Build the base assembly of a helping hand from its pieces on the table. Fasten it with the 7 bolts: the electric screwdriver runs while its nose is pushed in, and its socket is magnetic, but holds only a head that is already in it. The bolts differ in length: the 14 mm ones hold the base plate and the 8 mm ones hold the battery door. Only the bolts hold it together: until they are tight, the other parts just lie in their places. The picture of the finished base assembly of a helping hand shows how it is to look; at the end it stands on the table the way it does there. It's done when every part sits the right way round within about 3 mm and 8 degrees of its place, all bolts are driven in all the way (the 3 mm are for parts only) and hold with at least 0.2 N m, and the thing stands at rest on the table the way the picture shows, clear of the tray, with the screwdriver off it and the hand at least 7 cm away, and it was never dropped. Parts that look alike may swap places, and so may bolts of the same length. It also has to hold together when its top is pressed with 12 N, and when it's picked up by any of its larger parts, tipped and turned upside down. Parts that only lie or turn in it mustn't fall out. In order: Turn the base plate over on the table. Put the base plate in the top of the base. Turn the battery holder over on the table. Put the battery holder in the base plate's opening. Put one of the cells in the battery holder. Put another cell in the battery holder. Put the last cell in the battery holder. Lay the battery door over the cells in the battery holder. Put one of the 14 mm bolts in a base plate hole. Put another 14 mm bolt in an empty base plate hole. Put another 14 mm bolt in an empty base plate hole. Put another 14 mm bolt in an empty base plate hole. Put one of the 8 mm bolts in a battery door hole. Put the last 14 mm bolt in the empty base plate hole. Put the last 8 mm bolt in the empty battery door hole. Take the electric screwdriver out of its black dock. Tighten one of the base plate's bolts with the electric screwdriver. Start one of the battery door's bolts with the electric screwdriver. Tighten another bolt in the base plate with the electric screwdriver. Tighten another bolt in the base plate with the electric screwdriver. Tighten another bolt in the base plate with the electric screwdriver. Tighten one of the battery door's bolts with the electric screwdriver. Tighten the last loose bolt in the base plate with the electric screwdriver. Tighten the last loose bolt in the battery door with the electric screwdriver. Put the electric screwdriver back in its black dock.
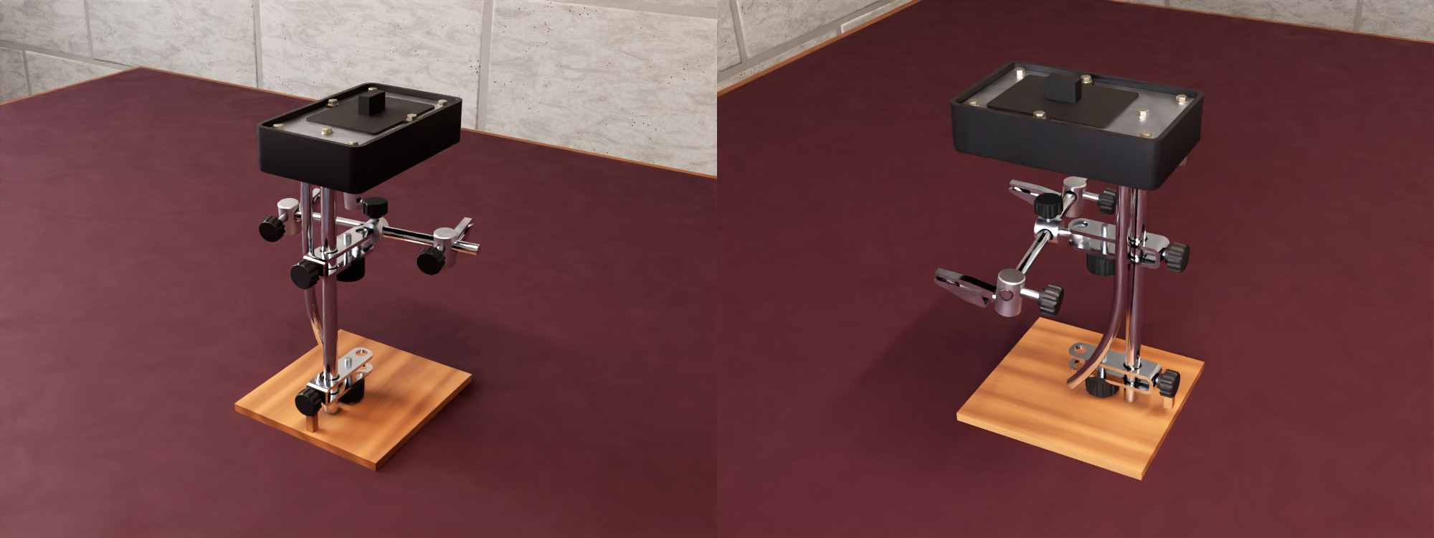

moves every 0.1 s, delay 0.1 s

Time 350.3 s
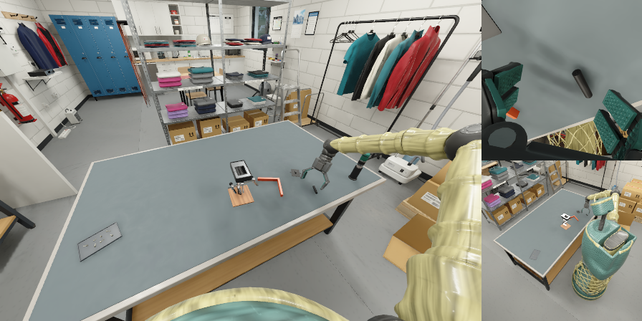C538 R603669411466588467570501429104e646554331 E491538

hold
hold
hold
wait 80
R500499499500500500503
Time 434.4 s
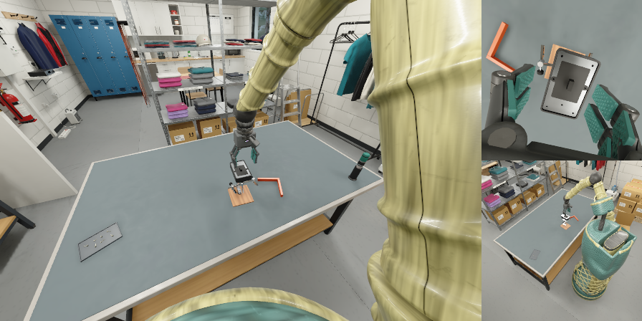C538 R506612394500600500404500471080e539472314 E491538

R519491504
R510494503
R503497501
hold
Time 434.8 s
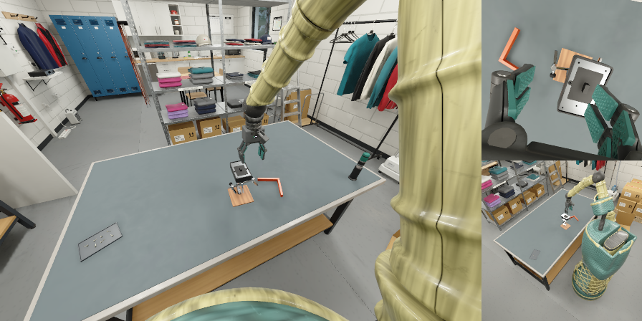C538 R513609395500600500404500471080e546470312 E491538

R500500500
hold
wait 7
R499500500 B500500502
R496500500500499500500 B500500507
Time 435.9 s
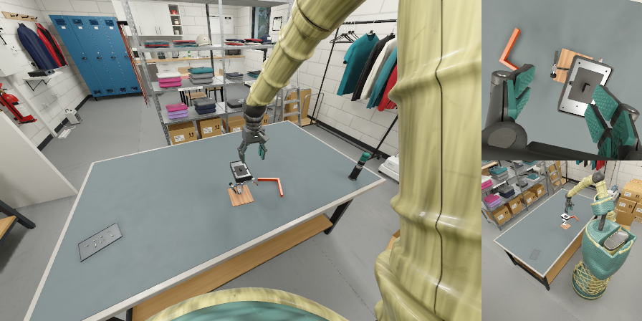C538 R513609395500600500404500471080e545470312 E491538

R490500500500498500500 B500500513
R485500500500498500500 B500500519
R483499500500498500500 B500500525
R484499501500497500500 B500500531
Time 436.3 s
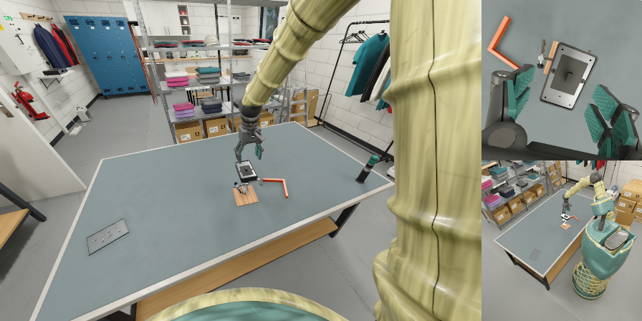C538 R509609395500600500405500468080e544471312 E491538

R484500501500497500500 B500500537
R484500500500498500500 B500500541
R484500499500498500500 B500500546
R485500499500497500500 B500500552
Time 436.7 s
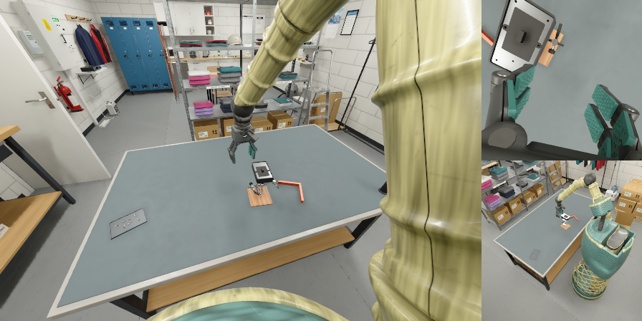C538 R501609396500600500407500464080e539472314 E491538

R485500499500497500500 B500500557
R485500500500498500500 B500500561
R487500500500498500500 B500500564
R488499499 B500500569
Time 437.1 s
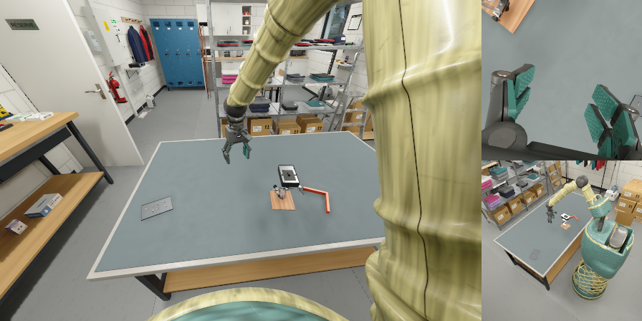C538 R495609396500600500408500461080e539472313 E491538

R489499499500499500500 B500500571
R490500499501498500500 B500500574
R490500499501498500500 B500500578
R491499499500499500500 B500500579
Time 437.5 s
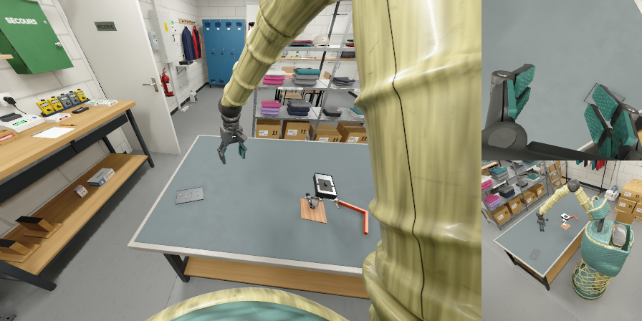C538 R491609395500600500409500459080e537473313 E491538

R493499499500499500500 B500500581
R494500499 B500500583
R494500499500499500500 B500500584
R496500499 B500500584
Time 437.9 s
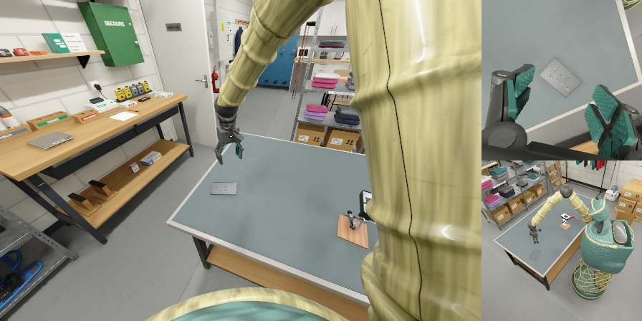C538 R488609395500600500410500457080e535474313 E491538

R498500499 B500500585
B500500585
B500500584
R501499500 B500500582
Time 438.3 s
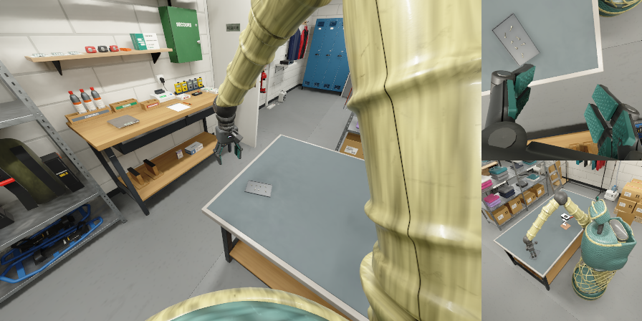C538 R487609395500600500410500457080e531474315 E491538

R502499500 B500500581
R504500500 B500500578
R505500500500501500500 B500500577
R506500500 B500500573
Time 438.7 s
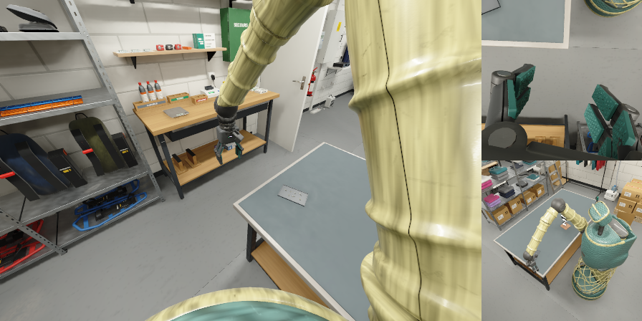C538 R488609395500600500410500457080e535474314 E491538

R507499500500501500500 B500500571
R508499500 B500500567
R508499500501502500500 B500500564
R509500500 B500500559
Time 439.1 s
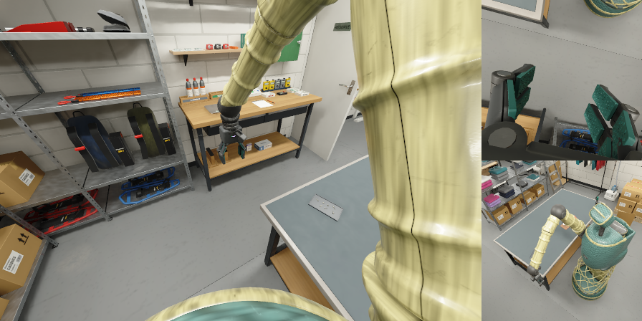C538 R491609395501600500409500459080e536473314 E491538

R511500500500502500500 B500500554
R513500500 B500500550
R514500501500502501500 B500500545
R514499500500502500500 B500500540
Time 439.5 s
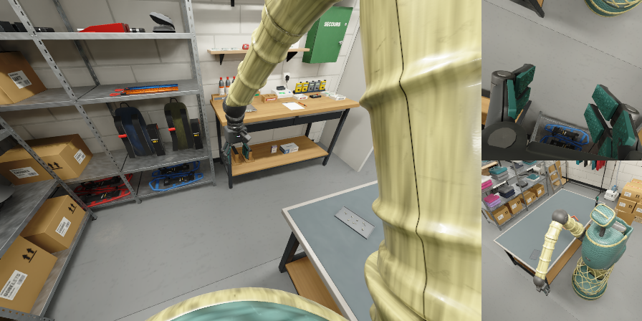C538 R496609395500600500408500461080e537472313 E491538

R514499500500502500500 B500500534
R515500500500503500500 B500500528
R516500500500503500500 B500500523
R516500499500503500500 B500500516
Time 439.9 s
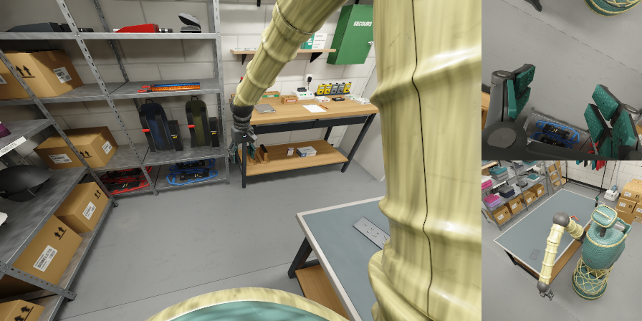C538 R503609396500600500406500465080e540472313 E491538

R516500499 B500500510
R517499499500502500500 B500500505
R516499500500503500500 B505500502
R512500500 B514500500
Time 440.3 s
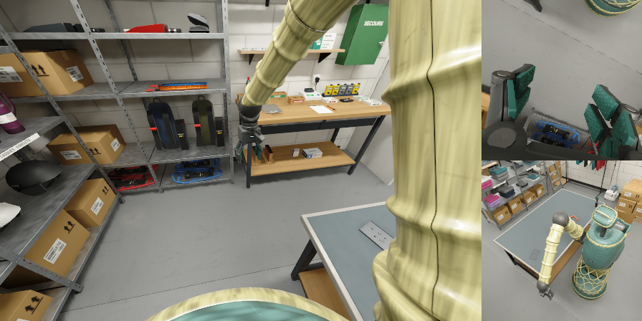C538 R510609395500600500405500469080e543471313 E491538

R508501501500501500500 B526500499
R504502502 B537500499
R502501502 B546500499
B553500499
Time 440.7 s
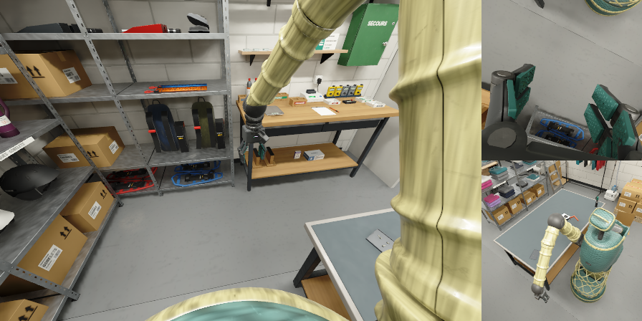C538 R513609395500600501405500470080e546470310 E491538

R499500500 B559500500
B561500500
B561500500
B560500500
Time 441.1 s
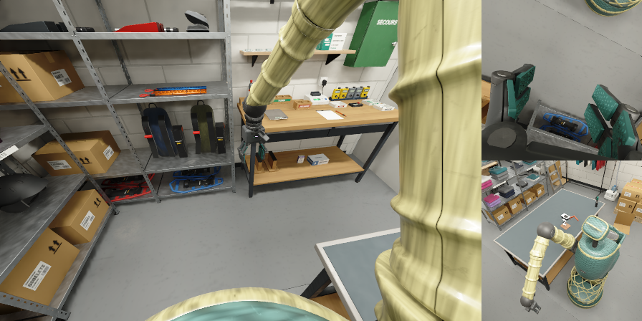C538 R513609395500600500405500470080e546470308 E491538

B555500500
B548500500
B539500500
B528500500
